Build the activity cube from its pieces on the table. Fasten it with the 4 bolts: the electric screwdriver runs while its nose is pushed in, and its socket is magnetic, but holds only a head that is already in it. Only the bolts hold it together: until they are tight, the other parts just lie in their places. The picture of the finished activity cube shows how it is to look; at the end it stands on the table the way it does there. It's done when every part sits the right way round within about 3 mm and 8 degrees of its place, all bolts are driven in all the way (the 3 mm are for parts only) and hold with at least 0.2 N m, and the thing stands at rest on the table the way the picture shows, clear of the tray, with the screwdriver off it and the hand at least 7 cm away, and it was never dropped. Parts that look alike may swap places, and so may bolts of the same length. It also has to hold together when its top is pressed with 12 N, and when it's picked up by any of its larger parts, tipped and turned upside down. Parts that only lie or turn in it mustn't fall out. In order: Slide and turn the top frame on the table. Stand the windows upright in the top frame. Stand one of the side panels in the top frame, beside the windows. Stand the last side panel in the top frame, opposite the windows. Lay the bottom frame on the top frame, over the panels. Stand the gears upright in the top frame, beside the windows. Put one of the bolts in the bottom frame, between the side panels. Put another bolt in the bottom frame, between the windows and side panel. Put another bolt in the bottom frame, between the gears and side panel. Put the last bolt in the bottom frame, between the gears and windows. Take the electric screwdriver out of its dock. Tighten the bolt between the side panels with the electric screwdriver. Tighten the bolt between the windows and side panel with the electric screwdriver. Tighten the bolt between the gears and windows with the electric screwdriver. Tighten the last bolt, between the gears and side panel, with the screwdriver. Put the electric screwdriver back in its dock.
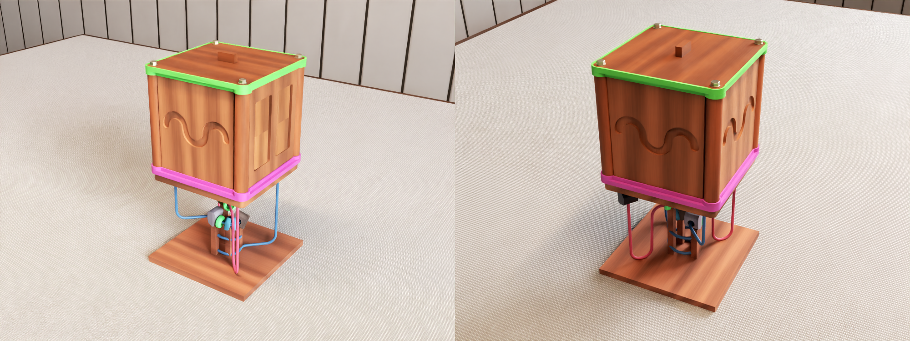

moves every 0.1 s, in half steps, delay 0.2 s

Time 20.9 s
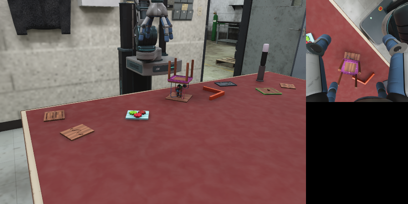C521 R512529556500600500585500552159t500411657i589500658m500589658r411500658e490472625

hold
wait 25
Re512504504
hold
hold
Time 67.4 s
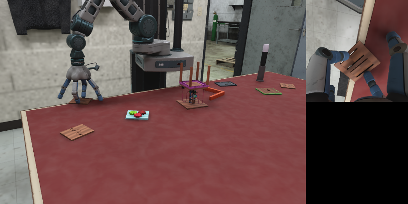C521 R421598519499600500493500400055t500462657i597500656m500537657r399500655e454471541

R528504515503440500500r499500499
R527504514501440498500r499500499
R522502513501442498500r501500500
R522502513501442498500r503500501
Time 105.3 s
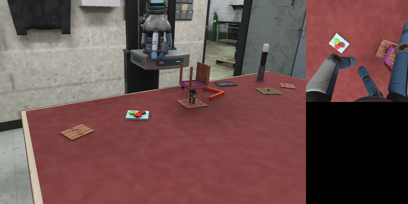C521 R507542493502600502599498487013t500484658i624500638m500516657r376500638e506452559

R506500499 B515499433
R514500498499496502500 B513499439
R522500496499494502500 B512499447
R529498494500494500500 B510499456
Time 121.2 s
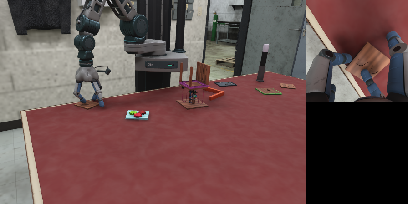C521 R432598515499600500434499425036t500471655i597500656m500526655r402500656e453467537

Ri514500490m500526502r485500489
Ri510500492m500520500r491500493
Ri507500494m500514500r493500494
Ri505500496
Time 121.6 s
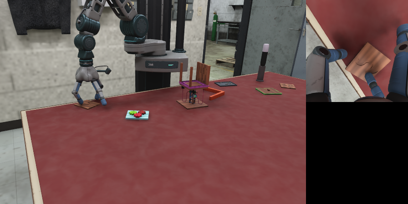C521 R432598515499600499434499425067t500456657i615500645m500542657r385500646e453467537

Rm500503501
Rm500500501
Rm500497501
Rm500496501
Rm500494501
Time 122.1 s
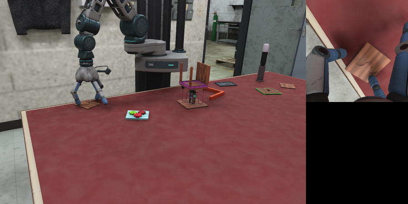C521 R432598515499600499434499425082t500454657i624500638m500556657r376500639e453467537

Rm500493501
Rm500492500
Rm500491500
Rm500490500
Rm500491499
Rm500491499
hold
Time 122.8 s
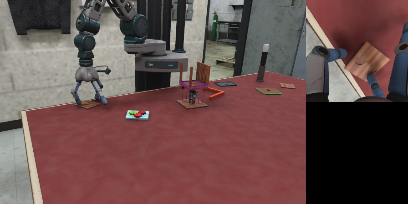C521 R432598514498600499434498425076t500454657i624500638m500549658r376500638e453467537

hold
hold
hold
Rm500498500
hold
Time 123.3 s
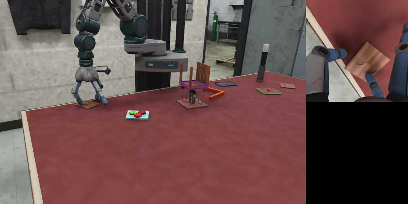C521 R432598514499600499434498425069t500454657i624500638m500543657r376500638e453467537

R502502501m500499500
R502494501m500499500
R502484501m500501500
R500468500m500502500
R500458500m500503500
R502454501
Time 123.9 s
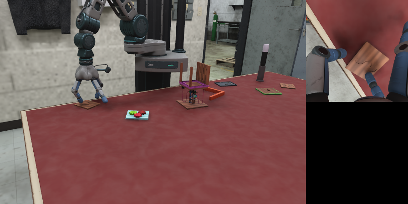C521 R432595514499600499434499425069t500454657i624500638m500543657r376500638e454466538

R500458500
R500468500m500501500
R500482500
R500492500
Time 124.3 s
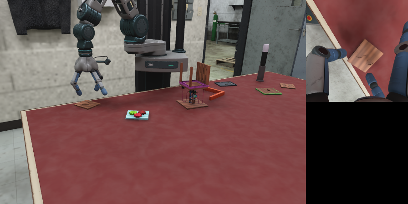C521 R432587515499600499434499425071t500454657i624500638m500545657r376500638e459461543

hold
hold
hold
Re509502491
hold
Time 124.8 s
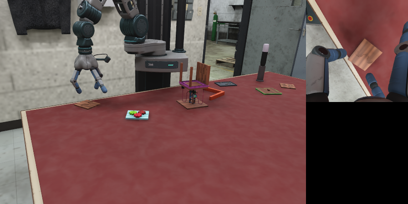C521 R432584515499600500434499425072t500454657i624500638m500545657r376500638e460460544

hold
hold
hold
hold
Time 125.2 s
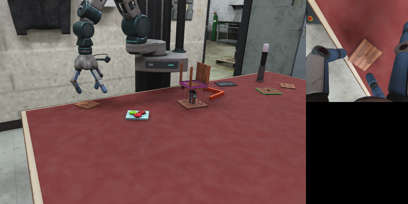C521 R432584515499600500434499425072t500454657i624500638m500545657r376500638e461460543

R500504497500498500500
R499512492500496500500
R499526484500492500500
R498538474500486500500
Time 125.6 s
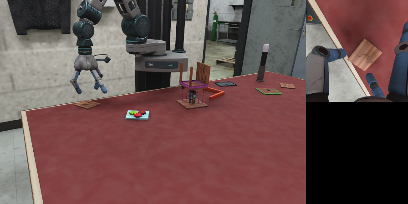C521 R432585514499600500435499424072t500454657i624500638m500545657r376500638e461460543

R497544473500486500500
R499542477500488500500
R500534486500492500500
R500526493500496500500
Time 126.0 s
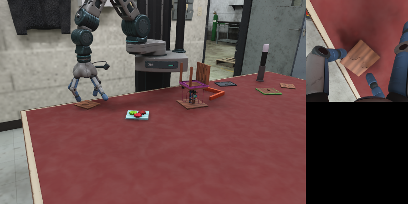C521 R431592510500600500441500419072t500454657i624500638m500545657r376500638e457465537

R500518497499498502500
R500510500
R500504500
R500502500
